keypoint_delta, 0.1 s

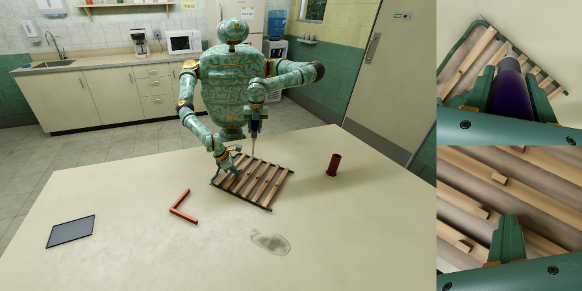R 65 657 750, 50 86 5, 10 0 -100, 0. L 160 512 896, 1 100 0, 99 -1 -11, 36. Base. Camera 692, -2 55 83, 100 3 0

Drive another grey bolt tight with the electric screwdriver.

R500506500500500499500500499 L500500499490499502510499499 B500500500
